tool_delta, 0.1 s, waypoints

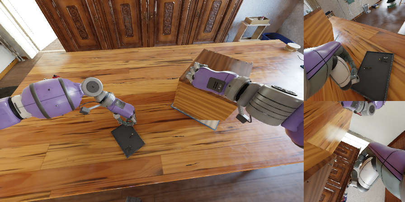R 166 270 343, 8 24 97, -100 -1 8, 1, tips 18 35 107, 18 59 108, 6 43 74, -10 40 66. L -108 498 245, 5 99 -16, -99 7 12, 0, tips 18 -39 106, 19 -52 108, 6 -44 70, -10 -41 63. Base. Head 8 53. Camera 547, 0 79 61, 100 0 0

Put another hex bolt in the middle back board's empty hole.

R501500501500500500501t500500500i501500500m500500500r500500500 L496469482503487511501t499500500i501501500m501500499r500500499 B500500500 E501500
